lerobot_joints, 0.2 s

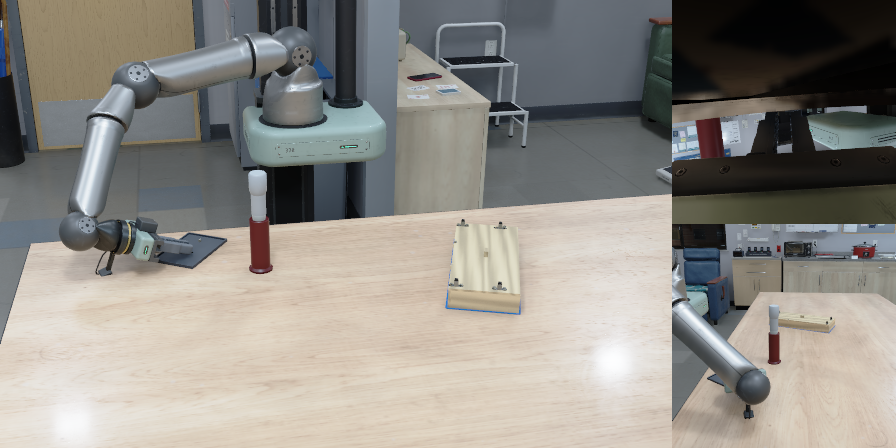R joints 73 90 46 64 -18 102 39, 372 -279 20, -32 87 -37, -94 -35 0, 12. Torso joints 555. Base. Camera 2039 -276 771, -90 17 -39, 19 98 0
{"j1.pos": 72.9, "j2.pos": 90.2, "j3.pos": 45.8, "j4.pos": 63.9, "j5.pos": -18.1, "j6.pos": 102.0, "j7.pos": 39.3, "grip.pos": 11, "t1.pos": 555.4, "forward.pos": 0.0, "left.pos": 0.0, "turn_left.pos": 0.0}

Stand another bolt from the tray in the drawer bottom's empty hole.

{"j1.pos": 72.6, "j2.pos": 90.7, "j3.pos": 45.6, "j4.pos": 63.3, "j5.pos": -18.2, "j6.pos": 101.9, "j7.pos": 39.0, "grip.pos": 11, "t1.pos": 555.5, "forward.pos": 0.0, "left.pos": 0.0, "turn_left.pos": 0.0}
